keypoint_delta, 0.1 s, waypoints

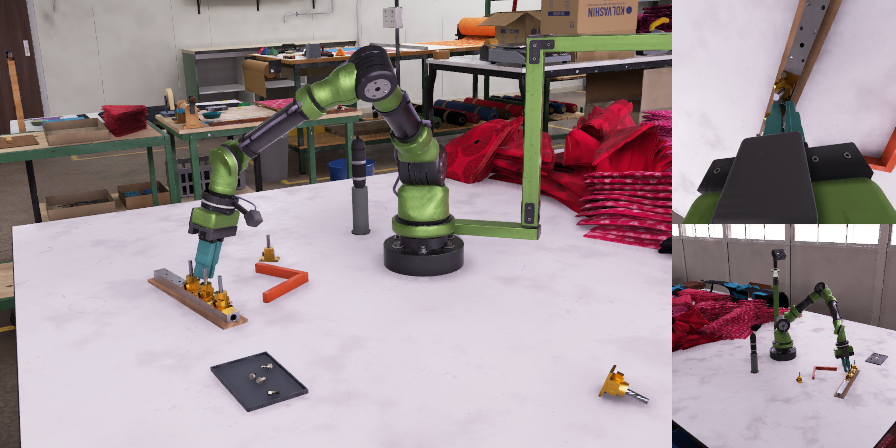R -271 476 1323, -28 96 -10, 37 20 91, 8. Camera 540, -1 29 96, 100 4 0

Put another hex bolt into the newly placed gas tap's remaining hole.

R501512500503503507497499493
